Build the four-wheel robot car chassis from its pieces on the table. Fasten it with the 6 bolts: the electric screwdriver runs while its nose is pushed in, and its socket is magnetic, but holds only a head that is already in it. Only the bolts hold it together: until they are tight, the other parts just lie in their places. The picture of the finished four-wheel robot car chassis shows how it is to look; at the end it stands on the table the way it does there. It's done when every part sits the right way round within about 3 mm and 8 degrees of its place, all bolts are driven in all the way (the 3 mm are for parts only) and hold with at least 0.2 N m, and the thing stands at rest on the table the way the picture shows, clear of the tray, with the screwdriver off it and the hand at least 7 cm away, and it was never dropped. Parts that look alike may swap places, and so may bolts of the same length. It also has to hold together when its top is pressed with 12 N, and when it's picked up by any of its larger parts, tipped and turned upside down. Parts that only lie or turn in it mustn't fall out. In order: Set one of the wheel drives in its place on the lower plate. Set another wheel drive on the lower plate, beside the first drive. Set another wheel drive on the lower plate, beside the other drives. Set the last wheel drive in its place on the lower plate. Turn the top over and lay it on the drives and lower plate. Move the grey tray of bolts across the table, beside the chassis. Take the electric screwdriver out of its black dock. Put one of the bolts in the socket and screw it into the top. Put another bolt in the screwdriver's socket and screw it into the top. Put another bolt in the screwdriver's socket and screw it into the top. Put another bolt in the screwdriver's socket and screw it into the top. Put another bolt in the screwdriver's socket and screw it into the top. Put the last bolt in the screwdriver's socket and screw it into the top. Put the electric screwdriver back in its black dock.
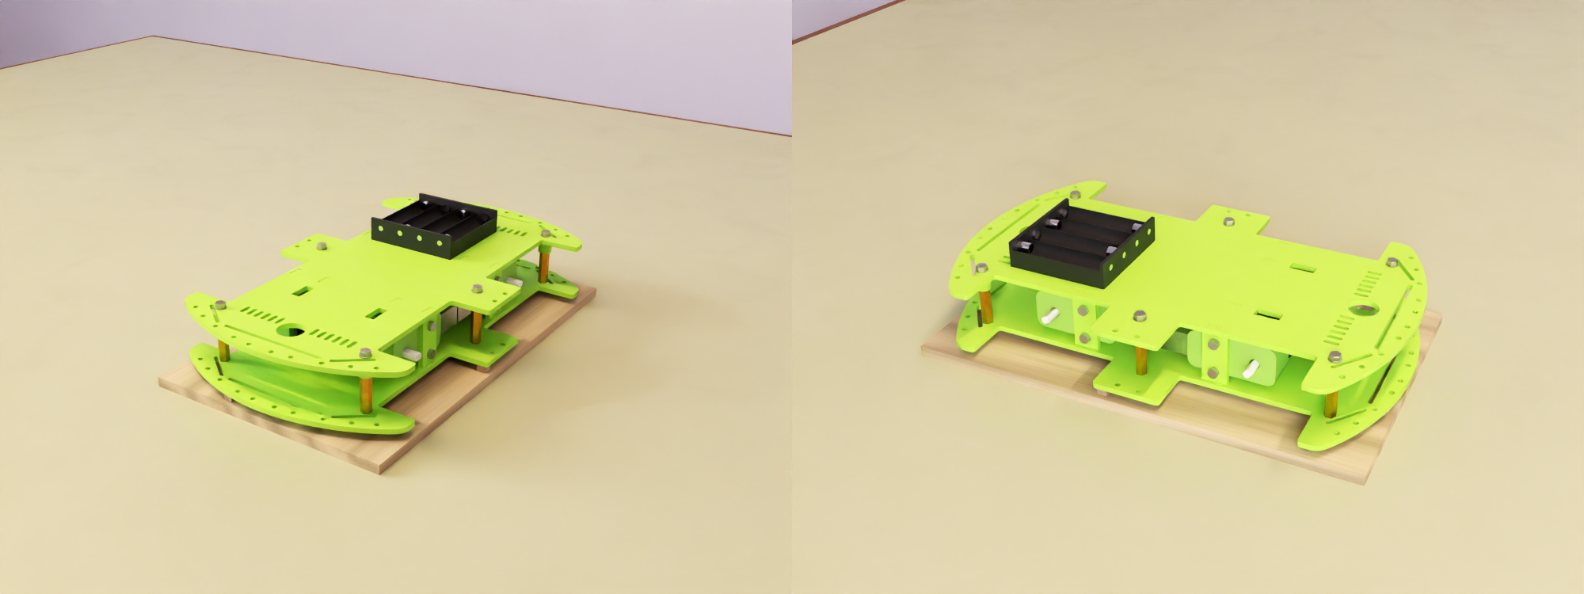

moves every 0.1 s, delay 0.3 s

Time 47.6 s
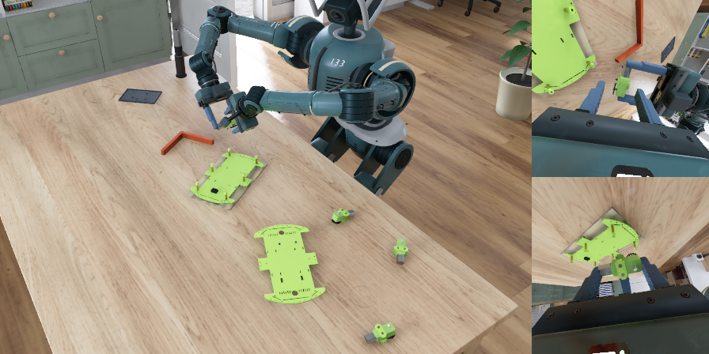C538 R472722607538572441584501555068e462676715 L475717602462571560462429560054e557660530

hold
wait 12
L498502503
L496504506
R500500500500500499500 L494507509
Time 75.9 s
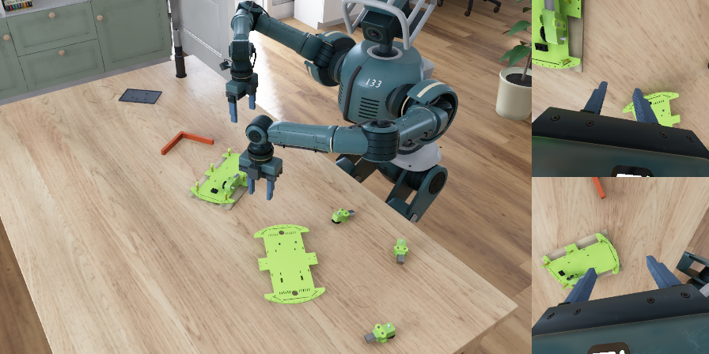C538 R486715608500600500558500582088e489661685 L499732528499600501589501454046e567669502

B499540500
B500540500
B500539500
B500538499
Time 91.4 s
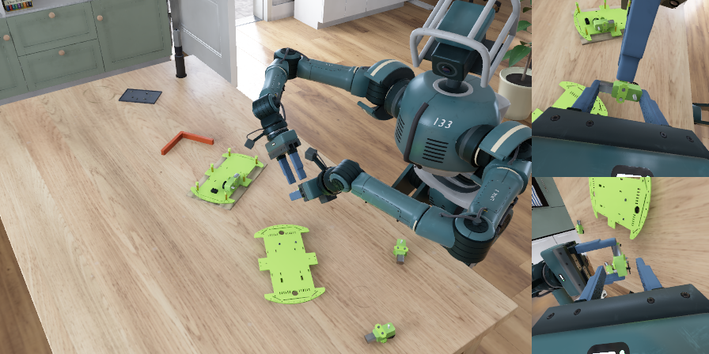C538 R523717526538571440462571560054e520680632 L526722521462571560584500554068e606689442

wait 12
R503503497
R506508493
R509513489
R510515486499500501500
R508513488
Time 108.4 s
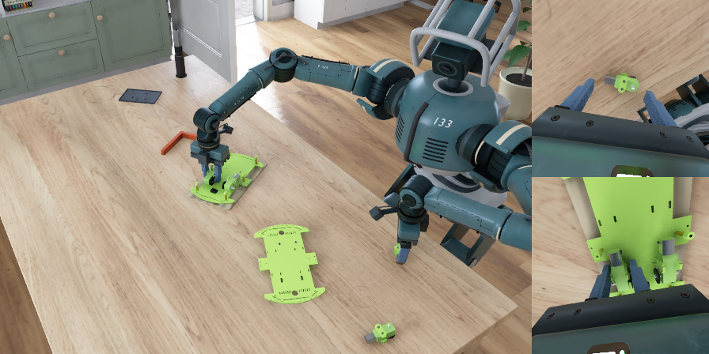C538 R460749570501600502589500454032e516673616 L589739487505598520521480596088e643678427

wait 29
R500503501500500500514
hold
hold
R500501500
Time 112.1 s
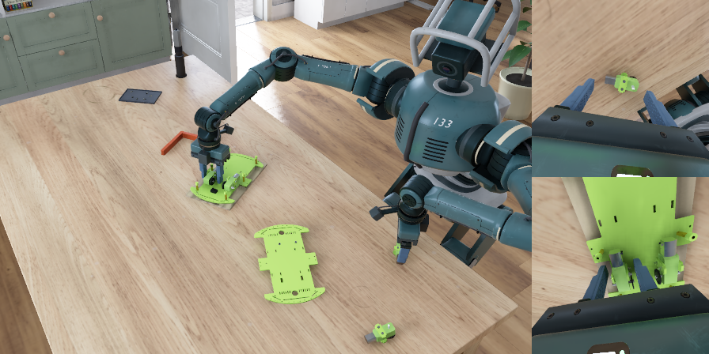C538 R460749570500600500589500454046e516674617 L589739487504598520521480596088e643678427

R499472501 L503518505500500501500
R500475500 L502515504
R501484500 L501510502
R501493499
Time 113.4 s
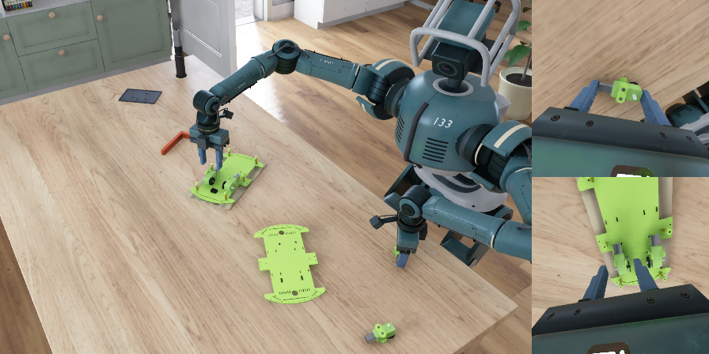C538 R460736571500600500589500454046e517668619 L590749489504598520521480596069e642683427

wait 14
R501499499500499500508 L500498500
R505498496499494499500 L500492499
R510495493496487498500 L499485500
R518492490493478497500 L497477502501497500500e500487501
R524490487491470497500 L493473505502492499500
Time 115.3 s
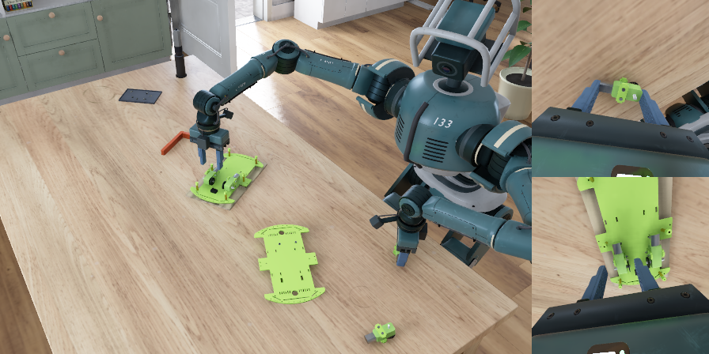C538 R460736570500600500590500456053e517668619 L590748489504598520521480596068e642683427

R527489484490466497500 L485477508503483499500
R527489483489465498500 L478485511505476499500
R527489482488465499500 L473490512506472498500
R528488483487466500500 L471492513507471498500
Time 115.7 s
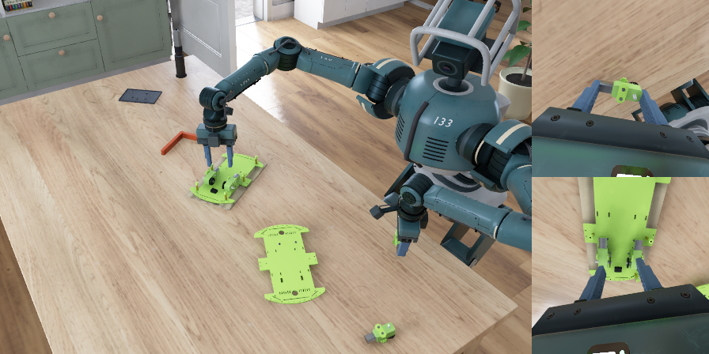C538 R469732565505599491599494490054e518668623 L588738491503598522513478597068e642678428

R528488484487467501500 L470493515507471497500e483495504
R529488483486466503500e503505511 L470492515508470497500
R529488482485467504500 L471493515509470496500
R529487482484468504500 L471494514510471495500
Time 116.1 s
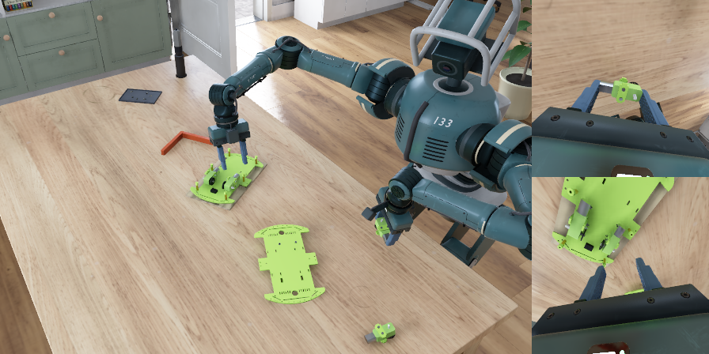C538 R481727558513597478591497541054e520669628 L577734496495595530473470591068e635677429

R528488483483467505500 L471496515510471494500
R527486483482468507500 L471494514511471494500
R528486482482469508500 L471494514511472494500
R529486482482470509500 L471493513512473494500
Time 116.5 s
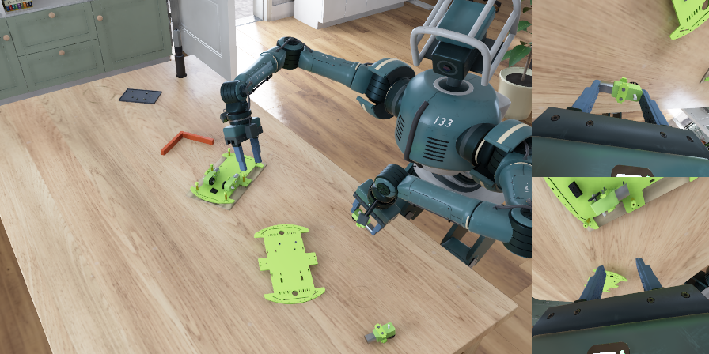C538 R493722550521591465561515578054e521672633 L564732503487591539435463566068e628675431

R528486483481470510500 L471492513513473493500
R528487484480471510500 L472492513513473492500
R528488483479472511500e501504504 L471492514514473491500
R526490483480474512500 L471492514514474491500
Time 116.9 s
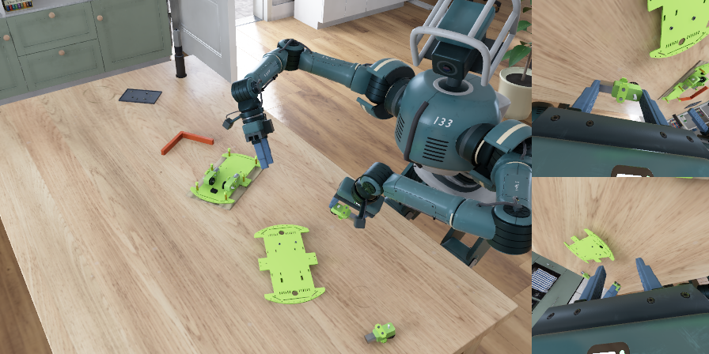C538 R505716543528584453518543588054e522674635 L552729509479586546411463528068e621675434

R524493482482478511500 L471491513515475491500
R521500482486484508500 L472492513516476490500
R517510482492491504500 L473492512516477490500
R514515483497496502500 L475493511514479491500
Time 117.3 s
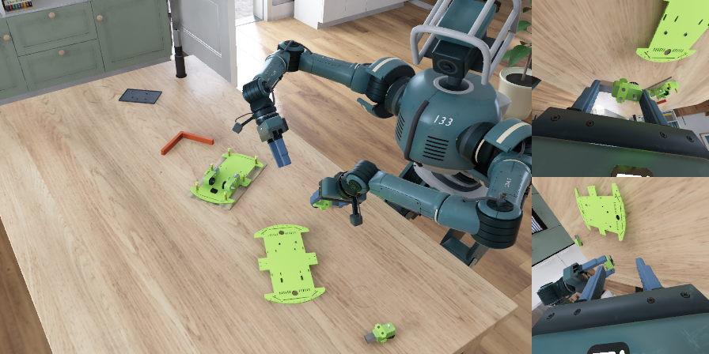C538 R516711535535574443475566571054e522676637 L540725515471579553404475485068e614674437

R510515487 L481494508511484493500
R506510493 L488496505507490496500
R503505497 L495498502503496498500
hold
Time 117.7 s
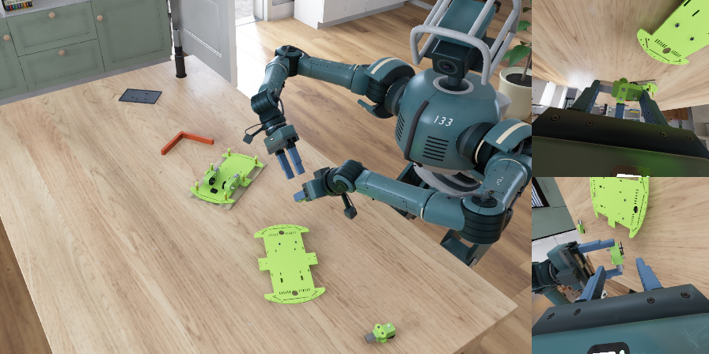C538 R523715528538571440462571560054e521679634 L529722521464572559412495452068e608675441

hold
hold
hold
hold
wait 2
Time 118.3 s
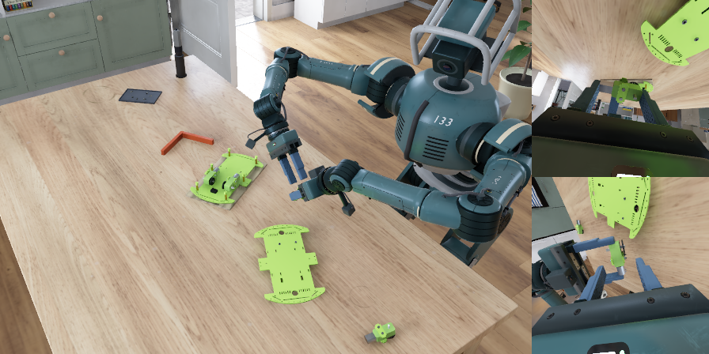C538 R524717527537571440463571560054e520680632 L527722521462571560415500447068e606675442

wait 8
R501501499
R503503496
R506507492
R508511489
R508512488
R507512489500500501500
R505510491
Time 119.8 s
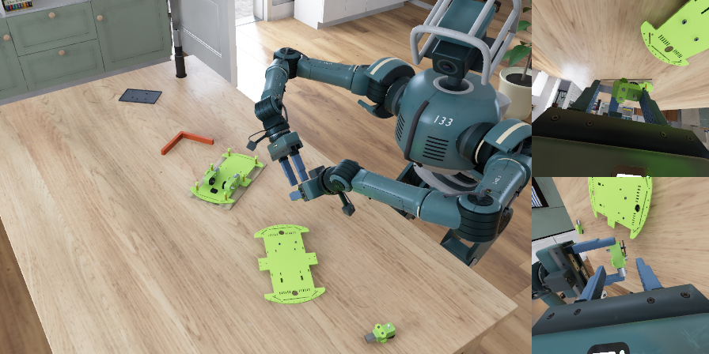C538 R525718525537571440463571560054e519680631 L527722521462571560415500447068e606675442

R505507494
R503504497
hold
hold
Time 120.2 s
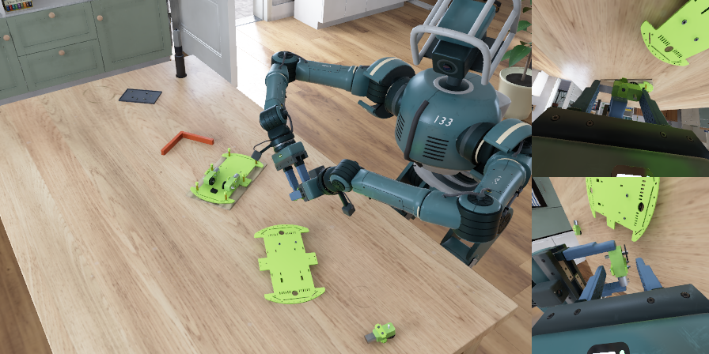C538 R528723520537571440462570560054e518681627 L527722521462571560415500447068e606675442

R500500500500501500460
R500500500500501500460
R500500500500500500460
R499500500500500500460
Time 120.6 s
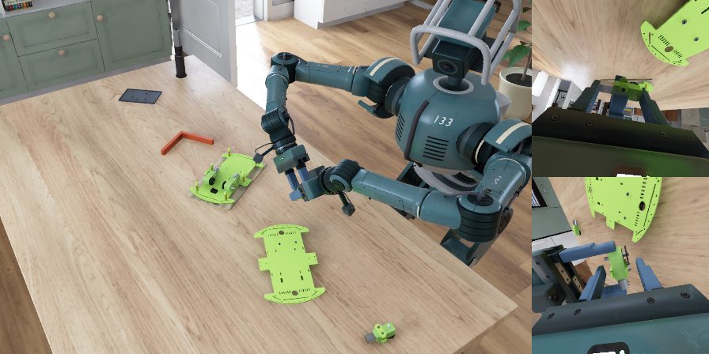C538 R529724519537571440462570560054e518682626 L527722521462571560415500447068e606675442

R500500500500500500466
R500499499
hold
hold
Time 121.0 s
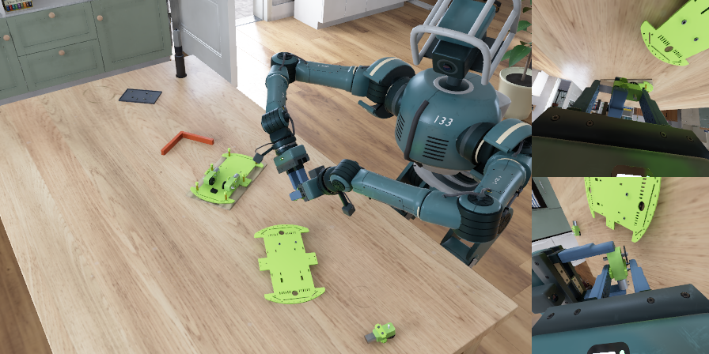C538 R529724519536571440462570560032e518682627 L527722521462571560415500447068e606675442

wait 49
L500501501500500500520
hold
R500500500
hold
hold
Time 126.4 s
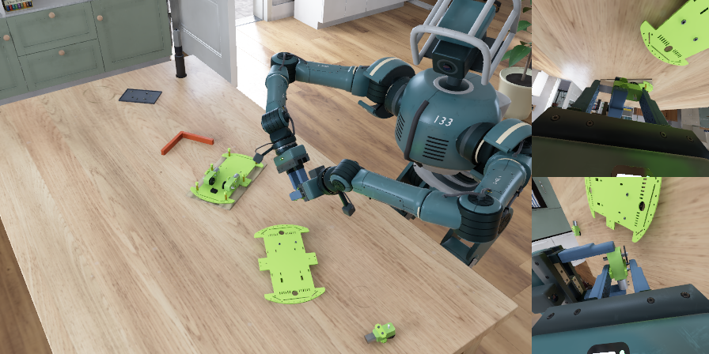C538 R529724519536571440462570560032e518681626 L527722521462571560415500447070e606675442

hold
L500498499
R500499501 L503493495
R499498502 L507487489
R497496504500501499500 L513482480499500499500
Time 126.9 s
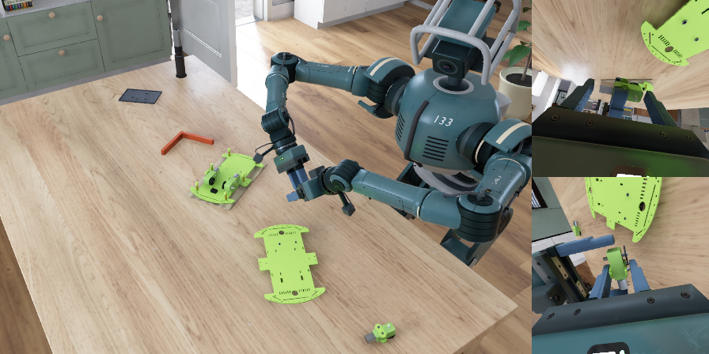C538 R529724519536571440462570560032e518681626 L527722521462571560415500447088e606675442

R494496508502503498500 L517482472498501498500
R488498515507510495500 L518490463495502496500
R481501521512517492500 L517501457492504494500
R474505526516523489500 L516508453491505493500
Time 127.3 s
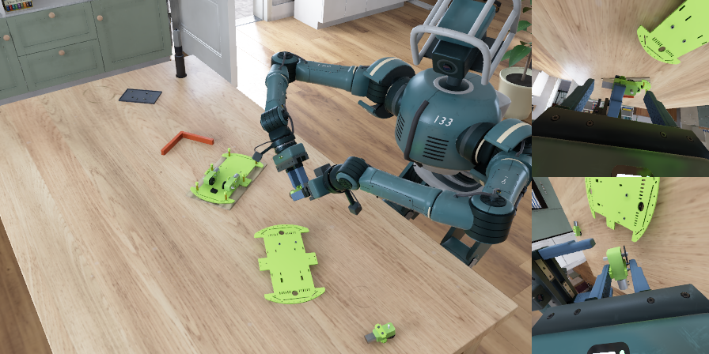C538 R528723520536571440464570561032e518681627 L530716515463572559415500447088e610673439

R471507529518528487500 L516512451490505492500
R471507530519530487500 L517514452490504492500
R471506530518531488500 L517514453490505491500
R471507531517532489500e507491512 L517513453490505491500
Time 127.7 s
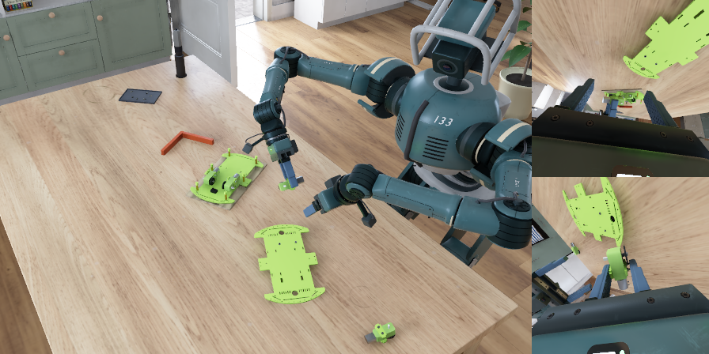C538 R519724530531577444492560579032e520679633 L537716496472581552413501451088e619672435

R470508533516533490500 L517511452489505491500
R471507533515533491500 L517511453489505492500
R470506533515534491500 L517512452490505492500
R468505534515536492500 L518512451490505491500
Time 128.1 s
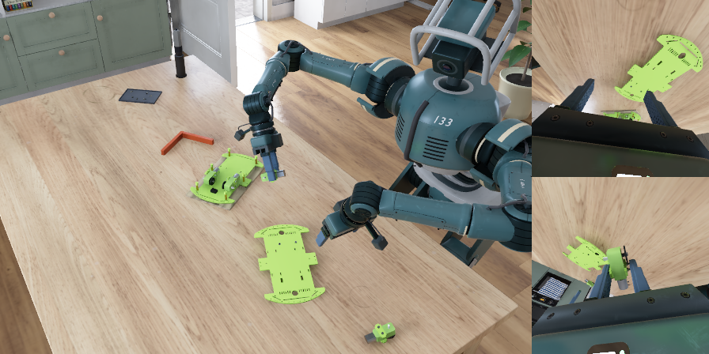C538 R507727543521586453541536584032e523677638 L544722476486590541410505457088e624672433

R467505534514537493500 L519512450490505491500
R468507534512537494500 L518512451490505491500e500496501
R469507533510537495500 L517512451490505491500
R470507532509536496500e503497504 L516511452490505491500
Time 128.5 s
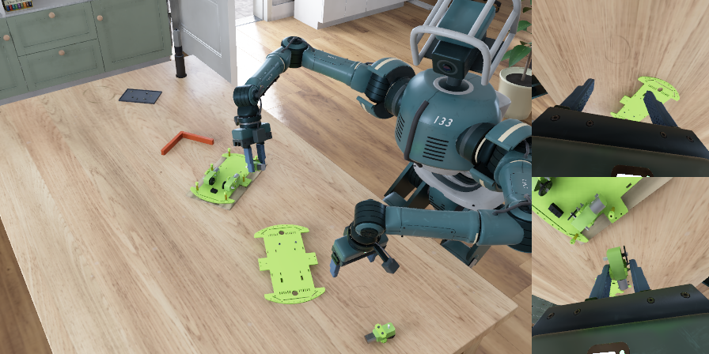C538 R494730558511592464582512557032e526675642 L551727455500596528408511463088e626672432

R471506532509536497500 L516513456491505492500
R471506532508537498500 L512516464493504493500
R473508530507535499500 L508517475495503495500
R477511525505529499500 L503514487
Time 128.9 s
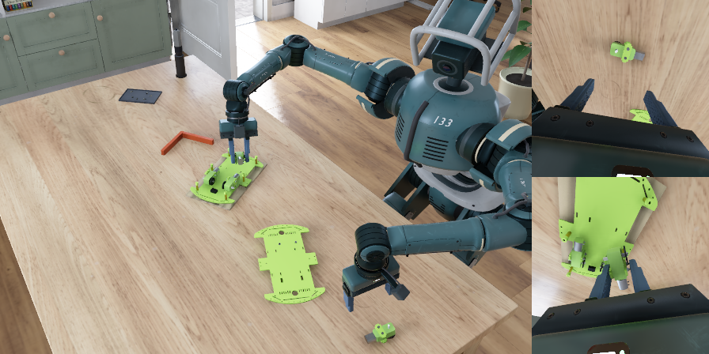C538 R481733572502597474600500507032e527675645 L558732434514598514407518468088e626671432

R484515518503522500500 L501510495
R492521509502512500500 L500505499499500500500
R497522503501504500500
R499518500
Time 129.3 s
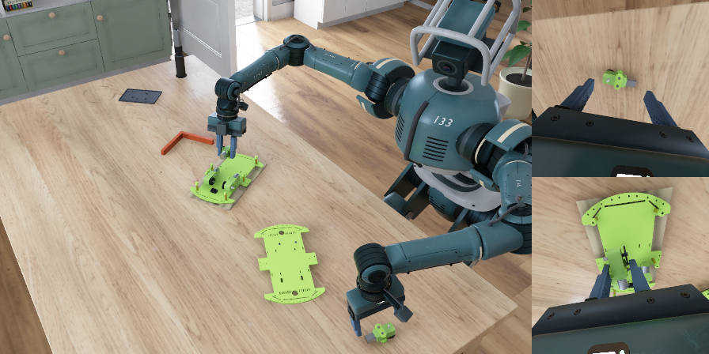C538 R470737584494598484592499461032e528675646 L561738425520598508407521470088e624673433

R500511500
R500505500
hold
hold
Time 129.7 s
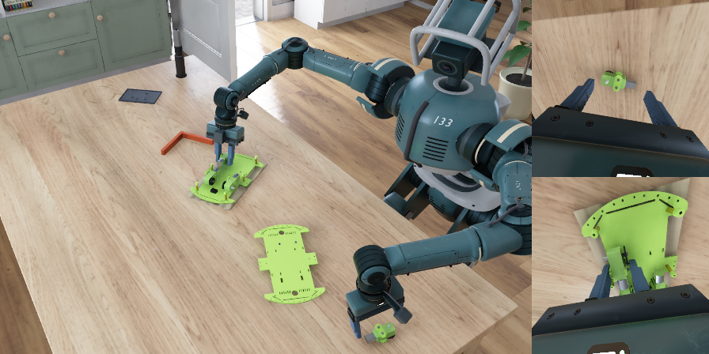C538 R469745586493599485589500454032e527677645 L561739425520598507407521470088e624674433

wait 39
R500501500
R499503500
R499504499
R499504498
hold
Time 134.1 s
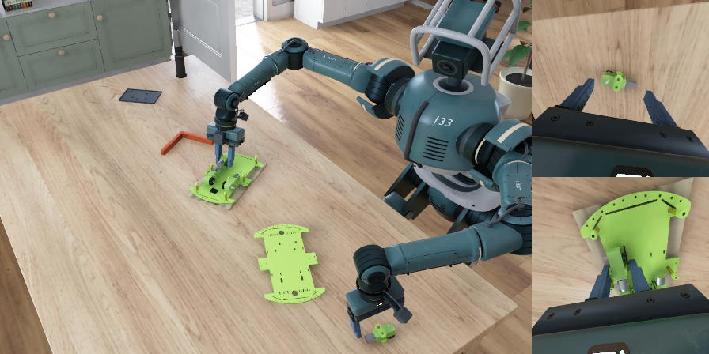C538 R469746586493599485589500454032e527678645 L561739425520598507407521470088e624674433

R499502500
hold
R499502501
R498502501
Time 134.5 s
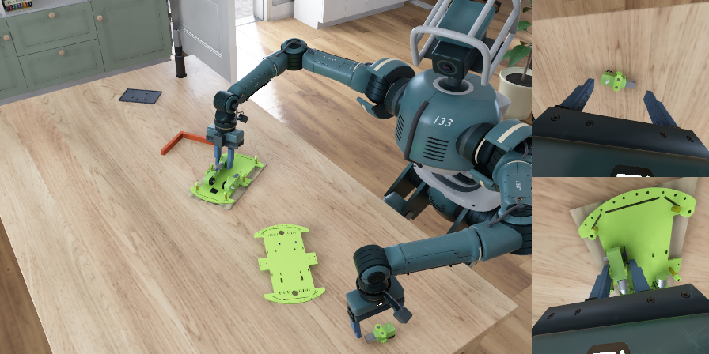C538 R468748585493599485589500454032e526678644 L561739425520598507407521470088e624674433

R498502501
R498502501
R498500501e500496499
hold
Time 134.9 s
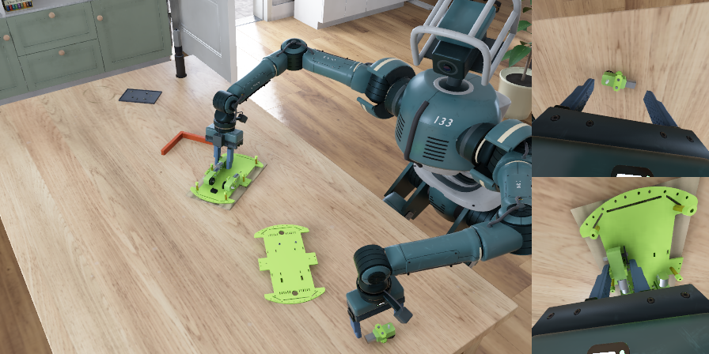C538 R468748585493599485589500454032e526678644 L561739425520598507407521470088e624674433

R499501501500501501500
R500501501
R501501501
R501501501503500499500
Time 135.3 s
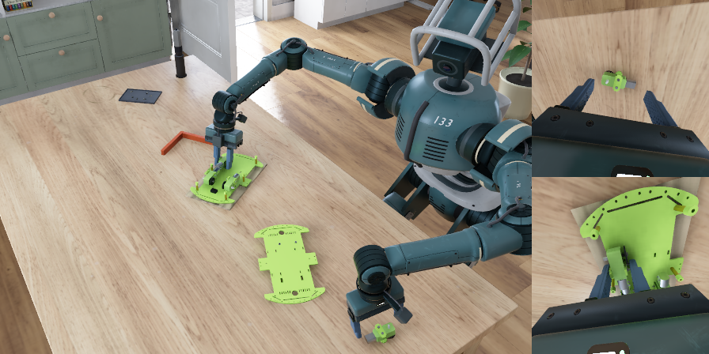C538 R468748585493599485589499454032e526677643 L561739425520598507407521470088e624674433

R501501501507500496500
R500502500510500494500
R500503500510500495500
R500503500508500497500
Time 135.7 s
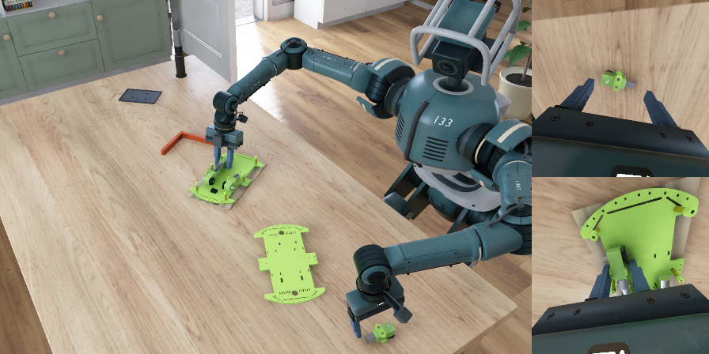C538 R468748586493599488589500454032e526677643 L561739425520598507407521470088e624674433

R500503500
R500503500501500499500
hold
hold
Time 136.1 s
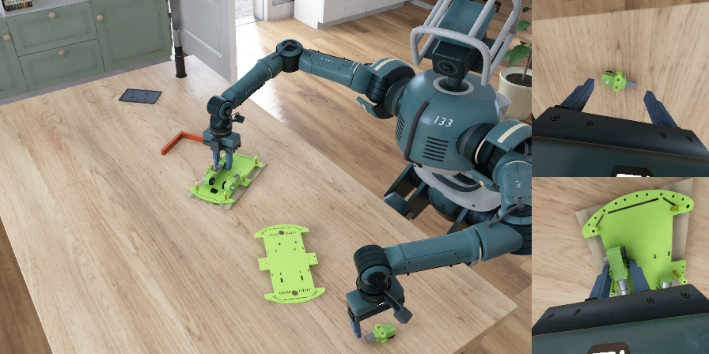C538 R468749586500600501589500454032e522675636 L561739425520598507407521470088e624674433

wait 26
R500503500500500500514
hold
hold
hold
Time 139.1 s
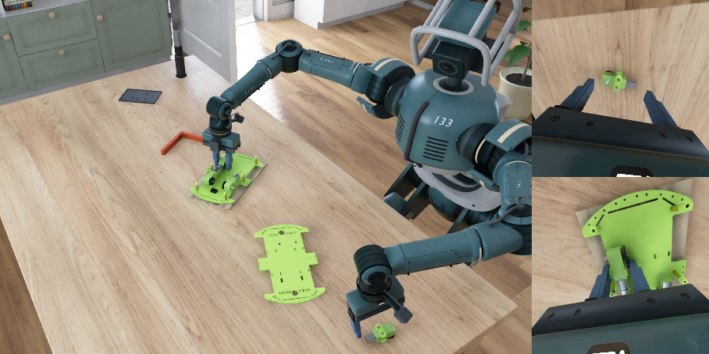C538 R468749586501600501589500454032e522675635 L561739425520598507407521470088e624674433

R500500500 L500501501
R500495500 L501506502
R499487500 L504512503
R499476500 L506518503
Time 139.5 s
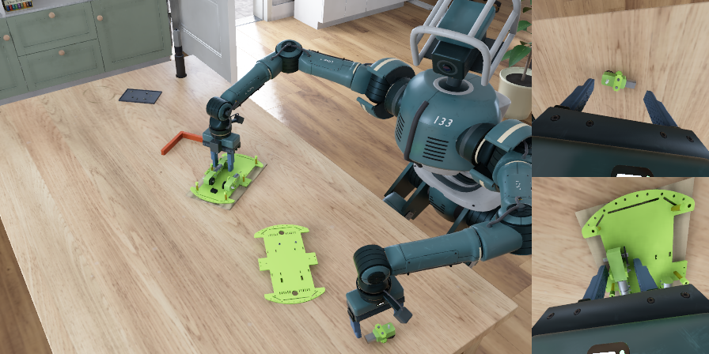C538 R468749586501600501589500454046e521675635 L561739425520598507407521470088e624674433

R500471500 L505520503
R501474500 L504516502
R500482500 L502511501
R500491500 L501506500
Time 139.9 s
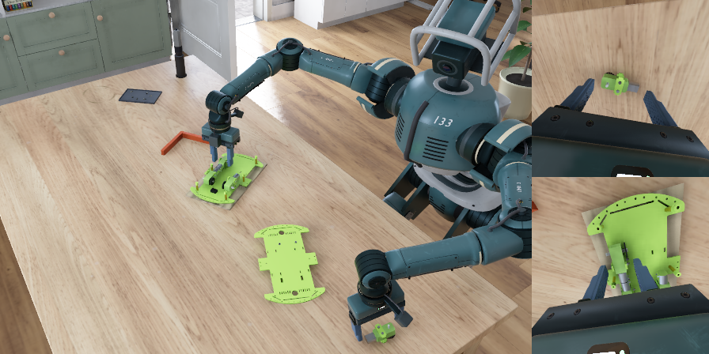C538 R468742586501600501589500454046e522674635 L563745426520598507407521470088e625676432

hold
R500500499
L500500500500500500460
R500500500 L500500500500500500460
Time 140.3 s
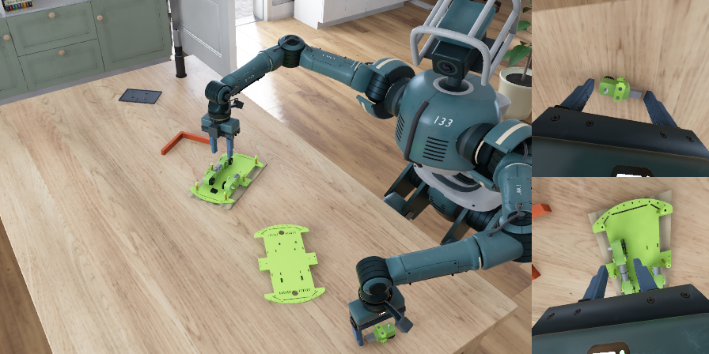C538 R468736586501600501589500454046e523672636 L564749427520598507407521470088e625678431

L500500500500500500460
L500500500500500500460
L500500500500500500490
L500500500500500500490
